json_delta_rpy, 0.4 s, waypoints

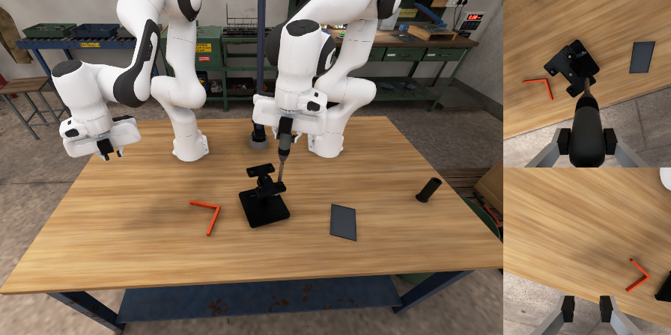R 399 -521 280, 0 -1 -100, -42 91 -1, 28. L 454 32 378, 1 0 -100, 38 93 0, 36. Camera 991 -105 770, -72 5 -69, 6 100 1

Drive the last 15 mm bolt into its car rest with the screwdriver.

{"right": {"position": {"x": -0.1, "y": -0.2, "z": 0.1}, "rotation": {"roll": 0.0, "pitch": -0.1, "yaw": 0.0}}, "left": {"position": {"x": -0.1, "y": 0.1, "z": -1.9}, "grip": 0.00}}
